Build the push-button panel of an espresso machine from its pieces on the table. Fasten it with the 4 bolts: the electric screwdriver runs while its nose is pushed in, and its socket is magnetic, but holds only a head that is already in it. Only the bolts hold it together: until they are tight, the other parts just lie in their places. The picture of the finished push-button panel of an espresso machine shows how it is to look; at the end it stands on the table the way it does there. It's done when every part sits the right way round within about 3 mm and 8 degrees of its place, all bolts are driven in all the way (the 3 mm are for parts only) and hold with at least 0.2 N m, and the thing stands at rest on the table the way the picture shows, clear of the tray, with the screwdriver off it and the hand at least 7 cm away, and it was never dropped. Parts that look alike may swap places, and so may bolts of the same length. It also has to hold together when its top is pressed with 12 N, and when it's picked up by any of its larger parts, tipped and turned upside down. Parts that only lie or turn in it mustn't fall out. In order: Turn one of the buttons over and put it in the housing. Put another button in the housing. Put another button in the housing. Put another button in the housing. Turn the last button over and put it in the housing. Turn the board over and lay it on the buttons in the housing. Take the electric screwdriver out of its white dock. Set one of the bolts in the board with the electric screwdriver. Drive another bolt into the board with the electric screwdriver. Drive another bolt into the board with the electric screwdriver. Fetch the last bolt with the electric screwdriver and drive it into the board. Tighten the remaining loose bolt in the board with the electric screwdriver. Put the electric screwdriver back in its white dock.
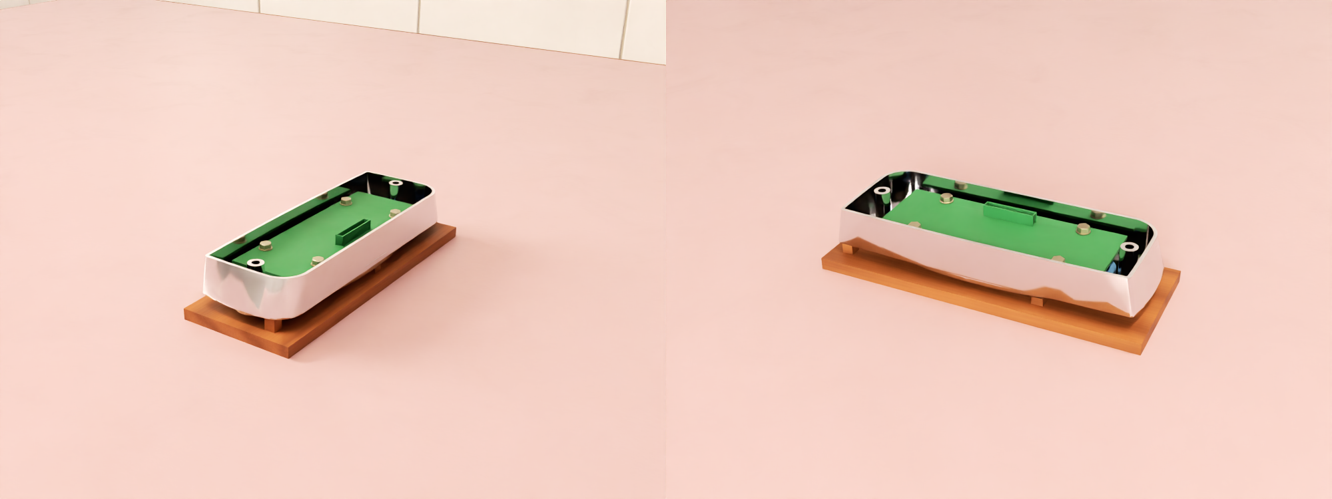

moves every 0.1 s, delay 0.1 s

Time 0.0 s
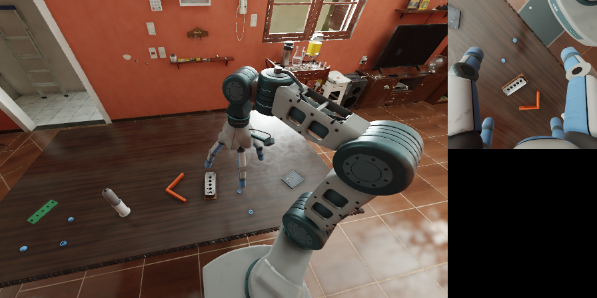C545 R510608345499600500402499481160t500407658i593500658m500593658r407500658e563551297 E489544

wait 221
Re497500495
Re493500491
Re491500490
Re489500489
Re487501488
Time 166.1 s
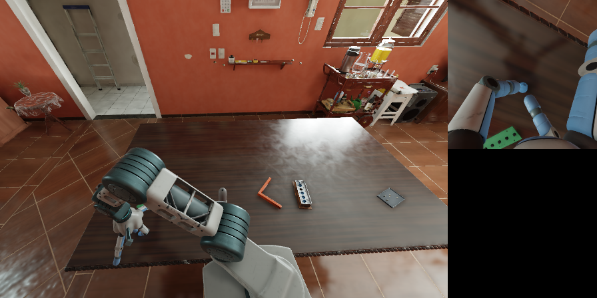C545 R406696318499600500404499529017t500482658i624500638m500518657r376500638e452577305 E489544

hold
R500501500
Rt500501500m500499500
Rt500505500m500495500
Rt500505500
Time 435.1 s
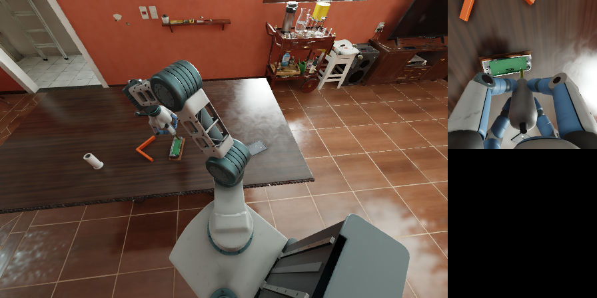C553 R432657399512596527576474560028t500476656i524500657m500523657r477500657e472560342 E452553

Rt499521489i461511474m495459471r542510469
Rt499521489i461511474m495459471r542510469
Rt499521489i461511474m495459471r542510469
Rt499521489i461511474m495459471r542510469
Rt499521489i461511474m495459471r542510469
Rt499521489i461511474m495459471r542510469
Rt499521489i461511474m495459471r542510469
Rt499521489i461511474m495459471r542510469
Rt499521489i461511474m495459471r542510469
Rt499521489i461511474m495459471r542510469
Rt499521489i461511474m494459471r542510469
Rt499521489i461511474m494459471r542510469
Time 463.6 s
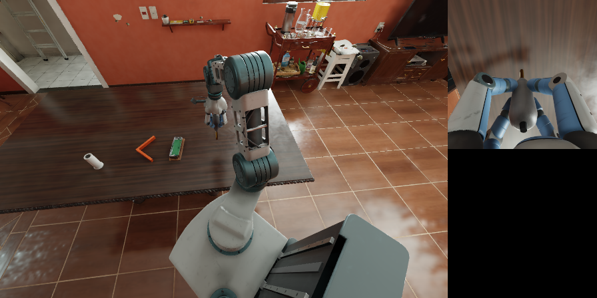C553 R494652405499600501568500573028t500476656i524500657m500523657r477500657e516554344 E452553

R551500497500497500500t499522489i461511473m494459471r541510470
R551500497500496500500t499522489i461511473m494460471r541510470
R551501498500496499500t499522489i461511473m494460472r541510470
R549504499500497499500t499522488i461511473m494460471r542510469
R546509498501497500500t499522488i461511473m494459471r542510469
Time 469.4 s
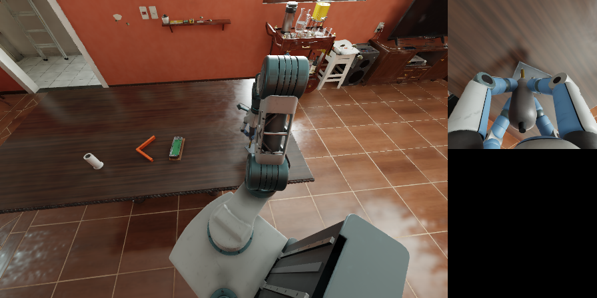C553 R538665399501600503600499509028t500476656i524500657m500523657r477500657e534554341 E452553

R495501497500504500500t499522488i461510473m494461473r541510470
R495501497t499522488i461510473m494461473r542510470e502501499
R496501498t499522488i461510473m494461474r541510470
R498501498t499522488i461510472m494461473r541510470
R499500499t499522488i461510473m494461473r541510470
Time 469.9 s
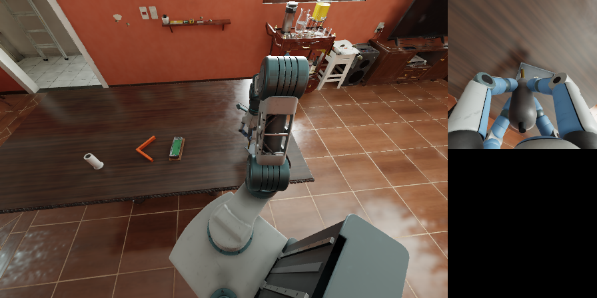C553 R536665398501600504600498505028t500476656i524500657m500523657r477500657e533554340 E452553

Rt499522488i461510473m494461473r541510470
R500499500t499522488i461510473m494460472r541510470
R500497500t499522488i461510473m494460472r541510470
R502494499t499522488i461510473m494460472r541510470
R506490495t499522488i461510472m494460472r541510470
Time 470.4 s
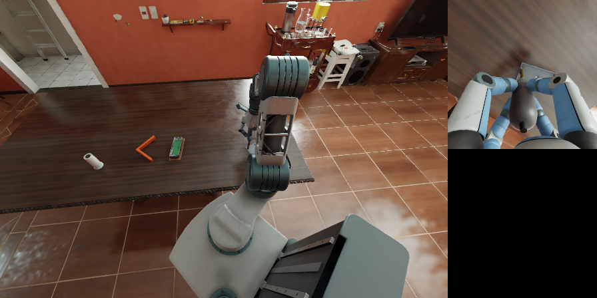C553 R536665398501600503600499505028t500476656i524500657m500523657r477500657e534554340 E452553

R508489493t499522488i461510472m494460472r541510470
R505493494t499522488i461510472m494460472r541510470
Rt499522488i461510472m494460472r541510470
Rt499522488i461510473m494460472r541510470
Rt499522488i461510473m494460472r541510470
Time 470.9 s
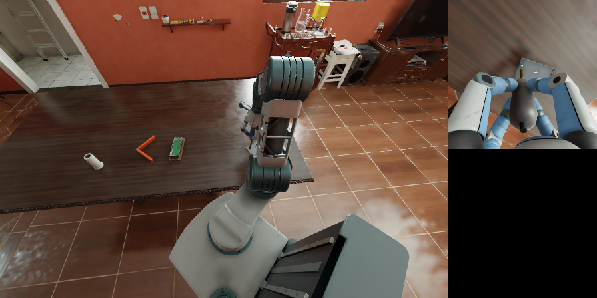C553 R539662396501600503600499505028t500476656i524500657m500523657r477500657e535553336 E452553

Rt499522488i461510473m494460472r541510470
Rt499522488i461510472m494460472r541510470
Rt499522488i461510472m494460472r541510470
Rt499522488i461510472m494460472r541510470
Rt499522488i461510472m494460472r541510470
Rt499522488i461510472m494460472r541510470
Rt499522488i461510472m494460472r541510470
Rt499522488i461510472m494460472r541510470
Rt499522488i461510472m494460472r541510470
Rt499522488i461510472m494460472r541510470
Rt499522488i461510472m494460472r541510470
Rt499522488i461510472m494460472r541510470
Rt499522488i461510472m494460472r541510470
Rt499522488i461510472m494460472r541510470
Rt499522488i461510472m494460472r541510470
Rt499522488i461510472m495460472r541510470
Rt499522488i461510472m495460472r541510470
Rt499522488i461510472m495460472r541510470
Rt499522488i461510472m495460472r541510470
Rt499522488i461510472m495460472r541510470
Rt499522488i461510472m495460472r541510470
Rt499522488i461510472m495460472r541510470
Rt499522488i461510472m495460472r541510470
Rt499522488i461510472m495460472r541510470
Rt499522488i461510472m495460472r541510470
Rt499522488i461510472m495460472r541510470
Rt499522488i461510472m495460472r541510470
Rt499522488i461510472m495460472r541510470
Rt499522488i461510472m495460472r541510470
Rt499522488i461510472m495460472r541510470
Rt499522488i461510472m495460472r541510470
Rt499522488i461510472m495460472r541510470
Rt499522488i461511472m495460472r541510470
Rt499522488i461511472m495460472r541510470
Rt499522488i461511472m495460472r541510470
Rt499522488i461511472m495460472r541510470
Rt499522488i461511472m495460472r541510470
Rt499522488i461511472m495460472r541510470
Rt499522488i461511472m495460472r541510470
Rt499522488i461511472m495460472r541510470
Rt499522488i461511473m495460473r541510471
Rt499522488i461511473m495460473r541510471
Rt499522488i461511473m495460472r541510470
Rt499522488i461511473m495459471r541510470
Rt499522488i461511473m495459471r541510470
Rt499522488i461511472m495460471r541510470
Rt499522488i461511472m495460471r541510470
Rt499522488i461511472m495460471r541510470
Rt499522488i461511472m495459471r541510470
Rt499522488i461511472m495459471r541510470
Rt499522488i461511472m495460471r541510470
Rt499522488i461511473m495460472r541510470
Rt499522488i461511472m495460471r541510470
Rt499522488i461511472m495459471r541510470
Rt499522488i461511472m495459471r541510470
Rt499522488i461511472m495460471r541510470
Rt499522488i461511473m495460472r541510471
Rt499522488i461511473m495460472r541510471
Rt499522488i461511473m495459471r541510470
Rt499522488i461511473m495459471r541510470
Rt499522488i461511473m495459471r541510470
R498500503t499522488i461511472m495460471r541510470
R495503507499500500500t499522488i461511472m495460471r541510470
R494506508t499522488i461511472m495460471r541510470
R496506506t499522488i461511472m495459471r541510470
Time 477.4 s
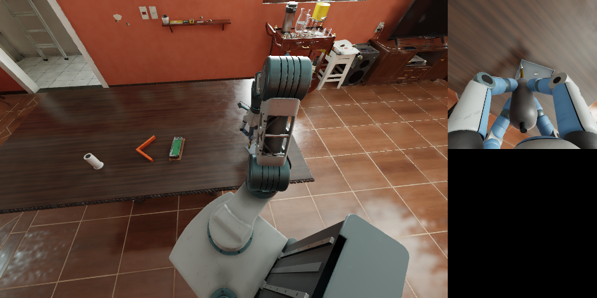C553 R537663397501600503600499505028t500476656i524500657m500523657r477500657e534553338 E452553

R498505503t499522488i461511472m495459471r541510470
R500503501t499522488i461511472m495460471r541510470
R500502500t499522488i461511473m495460472r541510471
R500501499t499522488i461511473m495460472r541510471
R500501500t499522488i461511473m495459471r541510471
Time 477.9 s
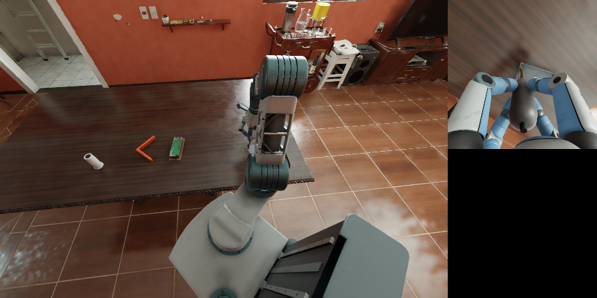C553 R537665399501600503600499505028t500476656i524500657m500523657r477500657e533554341 E452553

R501501501500501500500t499522488i461511472m495460471r541510470
R502501501t499522488i461511473m495460472r541510471
R503500501500501500500t499522488i461511473m495460472r540510472
R502501500500501500500t499522488i461511472m495459471r540510471
R500501499t499522489i461511473m495459471r541510471
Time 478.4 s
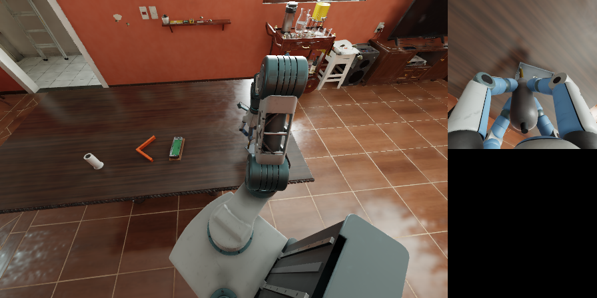C553 R538665399501600502600499504028t500476656i524500657m500523657r477500657e534555341 E452553

R497501498t499522488i461511473m495460471r541510471
R495501498t499522489i461511473m495460472r541510471
R495501498t499522488i461511473m495460472r541510471
Rt499522488i461511473m495461473r541510471
R499500499t499522488i461511472m495461472r541510470
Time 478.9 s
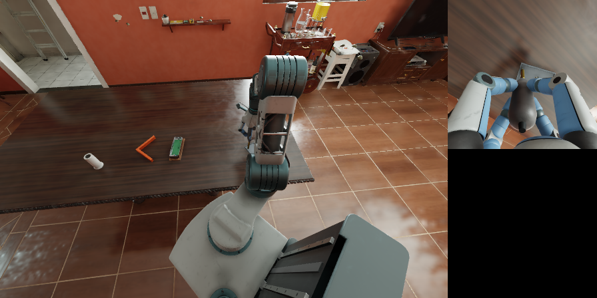C553 R536665398501600503600499504028t500476656i524500657m500523657r477500657e533554341 E452553

Rt499522488i461511472m495460472r541510470
R499498500t499522488i461511473m495459471r541510471
R499496499t499522489i461511473m495460472r541510471
R502493498t499522488i461511472m495459471r541510470
R506488494t499522488i461511472m495459471r541510470
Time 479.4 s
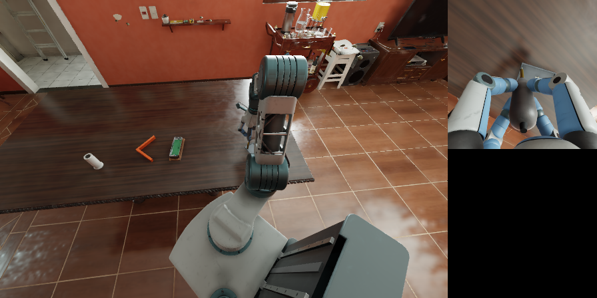C553 R536664398501600502600499504028t500476656i524500657m500523657r477500657e533554340 E452553

R507488493t499522488i461511472m495459471r541510470
R504493496t499522489i461511473m495460472r541510471
Rt499522489i461511473m495460472r541510471
Rt499522488i461511472m495459471r541510470
Rt499522488i461511473m495459471r541510470
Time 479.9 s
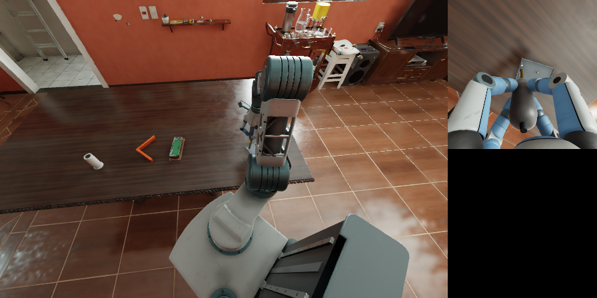C553 R538661396501600503600499504028t500476656i524500657m500523657r477500657e534553336 E452553

Rt499522488i461511472m495459471r541510470
Rt499522488i461511472m495460471r541510470
Rt499522488i461511472m495460471r541510470
Rt499522488i461511472m495459471r541510470
Rt499522488i461511473m495459471r541510471
Rt499522488i461511472m495459471r541510470
Rt499522488i461511472m495460471r541510470
Rt499522488i461511472m495460471r541510470
Rt499522488i461511472m495459471r541510470
Rt499522488i461511473m495459471r541510471
Rt499522488i461511472m495459471r541510470
Rt499522488i461511472m495460471r541510470
Rt499522488i461511472m495460471r541510470
Rt499522488i461511472m495459471r541510470
Rt499522488i461511473m495459471r541510471
Rt499522488i461511472m495459471r541510470
Rt499522488i461511472m495460471r541510470
Rt499522488i461511472m495460471r541510470
Rt499522488i461511472m495459471r541510470
Rt499522488i461511473m495459471r541510471
Rt499522488i461511472m495459471r541510470
Rt499522488i461511472m495460471r541510470
Rt499522488i461511472m495460471r541510470
Rt499522488i461511472m495459471r541510470
Rt499522488i461511473m495459471r541510471
Rt499522488i461511472m495459471r541510470
Rt499522488i461511472m495460471r541510470
Rt499522488i461511472m495460471r541510470
Rt499522488i461511472m495459471r541510470
R504499497502500503500t499522489i461511473m495459471r541510471
R510500492506500507500t499522488i461511472m495459471r541510470
R519501484511500512500t499522488i461511472m495459471r541510470
R525503479515500517500t499522488i461511472m495459471r541510470
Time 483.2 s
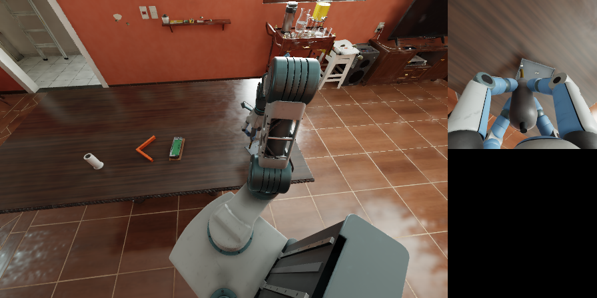C553 R540661394494600508600505504028t500476656i524500657m500523657r477500657e537552334 E452553

R528507476518499520500t499522488i461511472m495459471r541510470
R528510476519499521500t499522488i461511472m495459471r541510470
R526514477519500521500t499522489i461511473m495459471r541510471
R524517479520500522500t499522488i461511472m495459471r541510471
R523521481520500522500t499522488i461511472m495459471r541510470
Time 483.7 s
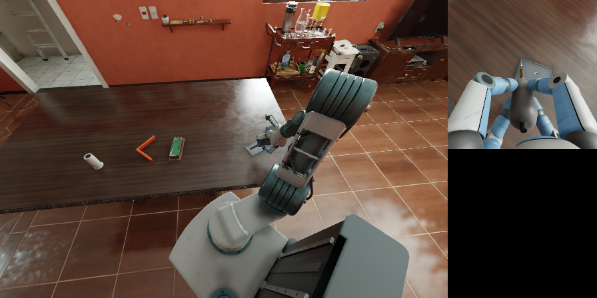C553 R554668383458581541591540513028t500476656i524500657m500523657r477500657e566557321 E452553

R522525482520500522500t499522488i461511472m495459471r541510470
R519528484520500521500t499522488i461511472m495459471r541510471
R516530486519500521500t499522488i461511472m495459471r540510471
R510528489517501518500t499522488i461511472m495460471r541510471
R504525493513501514500t499522488i461511472m495460471r541510471
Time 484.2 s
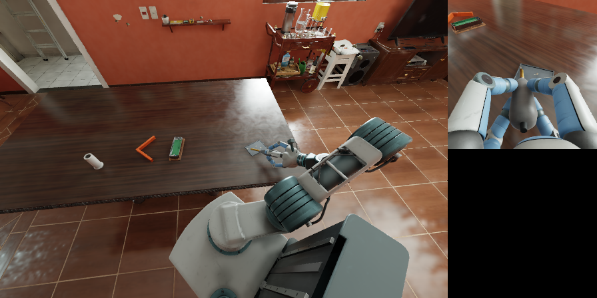C553 R562681376435544562571563531028t500476656i524500657m500523657r477500657e602592316 E452553

R500517497508500508500t499522488i461511472m495460471r541510471
Rt499522488i461511472m495459471r540510471
R499501500501501501500t499522488i461511472m495459471r540510471
R499499500500501500500t499522488i461511472m495460471r540510471
Rt499522489i461511473m495460472r541510471
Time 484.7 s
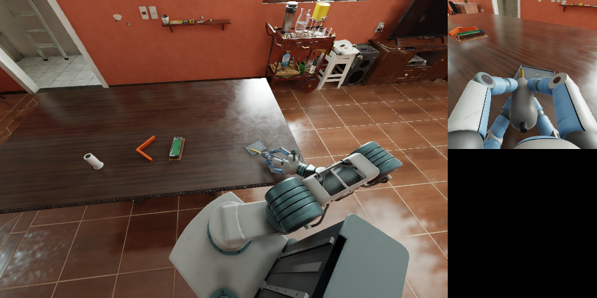C553 R562685375432534565566566535028t500476656i524500657m500523657r477500657e607603314 E452553

Rt499522488i461511472m495460471r541510471
Rt499522488i461511472m495459471r540510471
Rt499522488i461511472m495459471r540510471
Rt499522488i461511472m495460471r540510471
Rt499522489i461511473m495460472r541510471
Rt499522488i461511472m495460471r541510471
Rt499522488i461511472m495459471r540510471
Rt499522488i461511472m495459471r540510471
Rt499522488i461511472m495460471r540510471
Rt499522489i461511473m495460472r541510471
Rt499522488i461511472m495460471r541510471
Rt499522488i461511472m495459471r540510471
Rt499522489i461511473m495459471r540510472
Rt499522488i461511472m495460471r540510471
Rt499522489i461511473m495460472r541510471
Rt499522488i461511472m495460471r541510470
Rt499522488i461511472m495459471r541510471
Rt499522489i461511473m495459471r540510472
Rt499522488i461511472m495460471r540510471
Rt499522488i461511472m495460471r541510471
Rt499522488i461511472m495460471r541510471
Rt499522488i461511472m495459471r540510471
Rt499522489i461511473m495459471r540510472
Rt499522488i461511472m495460471r540510471
Rt499522489i461510473m495460472r541510471
Rt499522488i461510472m495460471r541510470
Rt499522489i461511473m495459471r541510471
Rt499522489i461511473m495459471r540510472
R499502501t499522488i461510472m495459471r540510471
R498504503t499522488i461510472m495460471r541510471
R498504504t499522489i461510473m495460472r541510471
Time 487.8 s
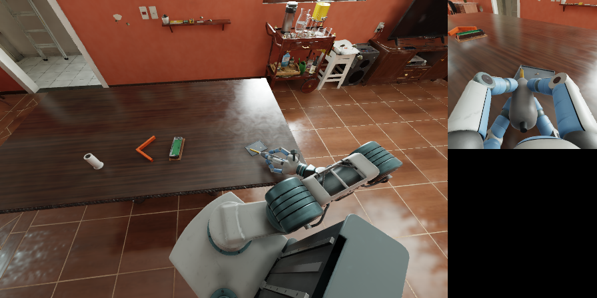C553 R562686375432534565567566535028t500476656i524500657m500523657r477500657e606603314 E452553

R498502504t499522488i461510472m495459471r541510471
R497501503t499522488i461510472m495459470r540510471
R495500504t499522489i461510473m495459471r541510471
R494500504t499522489i461510473m495460471r541510471
R495500504500499500500t499522488i461510472m495459471r541510470
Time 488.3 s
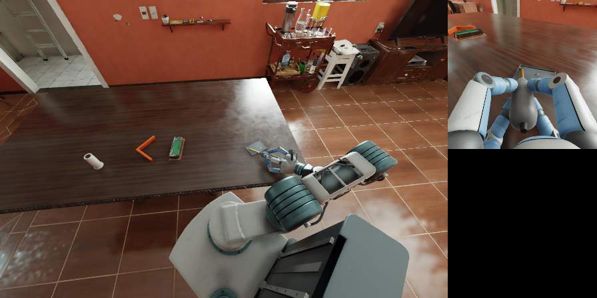C553 R561687378432534565567566535028t500476656i524500657m500523657r477500657e606605317 E452553

R495500503t499522489i461511473m495459471r541510471
R495501503t499522489i461511473m495459471r541510471
R495501502t499522489i461511473m495459471r541510471
R496500502t499522489i461511473m495459471r541510471
R496500502t499522489i461511473m495459471r542510470
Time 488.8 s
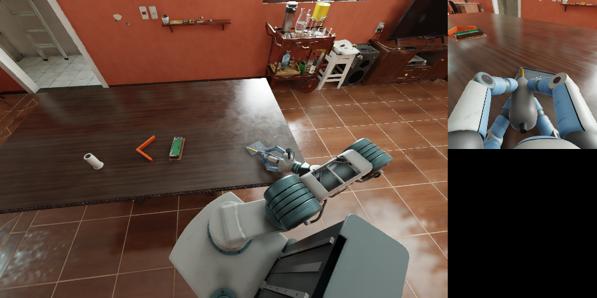C553 R558688379432534565566566536028t500476656i524500657m500523657r477500657e605605319 E452553

R497501502t499522489i461511473m495459471r542510470
R496502502t499522488i461511472m495460471r541510470
Rt499522489i461511473m495460472r541510471
R496501502t499522489i461511473m495460471r541510471
R496501501t499522489i461511473m495459471r541510471
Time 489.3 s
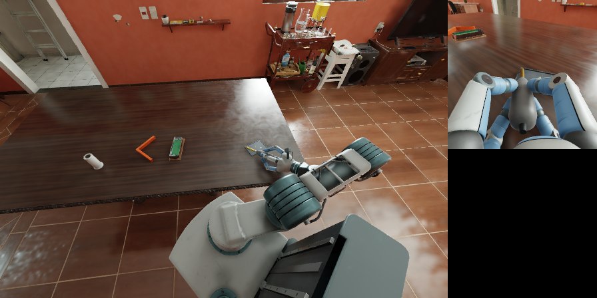C553 R557688380432534565566566536028t500476656i524500656m500523657r477500657e605606320 E452553

R498500500t499522489i461511473m495460471r541510470
R501498497t499522489i461511473m495460472r541510470
R503494495t499522489i461511473m495460471r541510470
R505491494t499522489i461511473m495459471r542510470
R505483496496500496500t499522488i461511473m495460471r541510470
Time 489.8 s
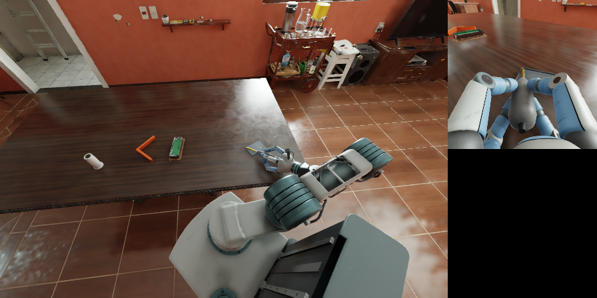C553 R558687378432534565567566535028t500476656i524500657m500522657r477500657e605603318 E452553

R502476499492500491500t499522488i461511473m495460471r540510471
R497468501487499486500t499522489i461511473m495460472r540510472e464428502
R494462502483499482500t499522489i461511473m495459471r541510471
R490460503482500480500t499522489i461511473m495459471r541510471
R486463507481500479500t499522489i461511473m495460471r541510471
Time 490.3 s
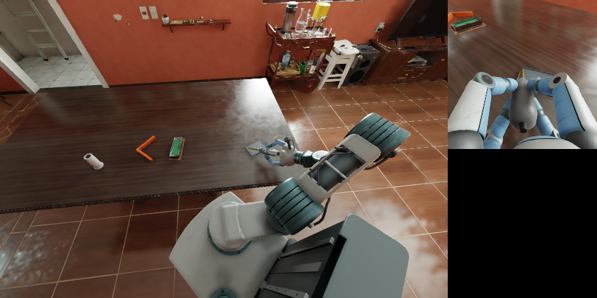C553 R558675378440557556578557525028t500476656i524500657m500523657r477500657e591576319 E452553

R485467510481499479500t499522489i461511473m495460471r541510471
R486470512481499479500t499522489i461511473m495459471r541510471
R485474513481500479500t499522489i461511473m495459471r541510471
R483477514481500478500t499522489i461511473m495459471r541510471
R482482515482500479500t499522489i461511473m495460471r541510471
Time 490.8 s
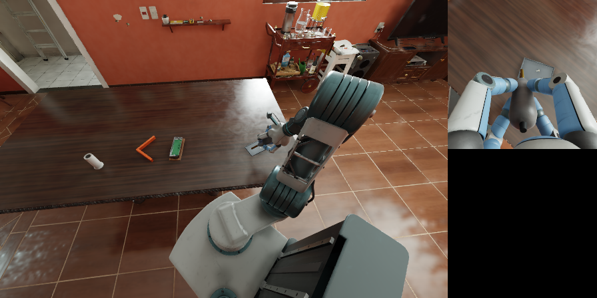C553 R551659382468590531595530510028t500476656i524500657m500522657r477500657e553551315 E452553

R481486516483500480500t499522489i461511473m495460471r541510471
R484490514485500484500t499522489i461511473m495459471r541510471
R488493510489500488500t499522489i461511473m495459471r541510471
R494496505494500493500t499522489i461511473m495459471r541510471
R497498502498500497500t499522489i461511473m495459471r541510470
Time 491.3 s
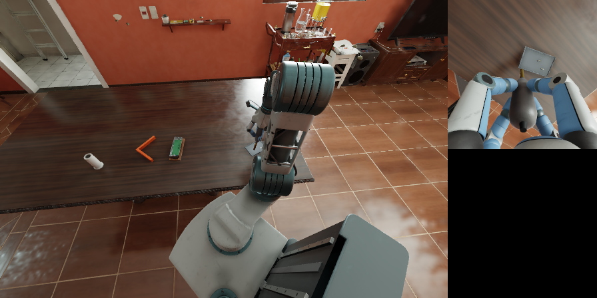C553 R544653387500600503600500506027t500476656i524500657m500522657r477500657e536550325 E452553

Rt499522489i461511473m495459471r541510470
Rt499522489i461511473m495459471r541510470
Rt499522489i461511473m495459471r541510471
Rt499522489i461511473m495459471r541510471
Rt499522489i461511473m495459471r541510470
Rt499522489i461511473m495459471r541510470
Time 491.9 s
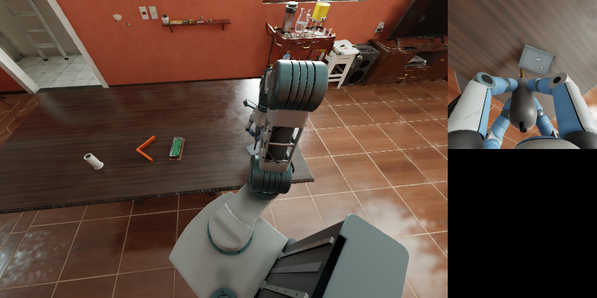C553 R543653388501600502600499506027t500476656i524500657m500522657r477500657e536550325 E452553

Rt499522489i461511473m495459471r541510470
Rt499522489i461511473m495459471r541510471
Rt499522489i461511473m495459471r541510471
Rt499522489i461511473m495459471r541510470
Rt499522489i461511473m495459471r541510470
Rt499522489i461511473m495459471r541510470
Rt499522489i461511473m495459471r541510471
Rt499522489i461511473m495459471r541510471
Rt499522489i461511473m495459471r541510470
Rt499522489i461511473m495459471r541510470
Rt499522489i461511473m495459471r541510470
Rt499522489i461511473m495459471r541510470
Rt499522489i461511473m495459471r541510470
Rt499522489i461511473m495459471r541510470
Rt499522489i461511473m495459471r541510470
Rt499522489i461511473m495459471r541510470
Rt499522489i461511473m495459471r541510470
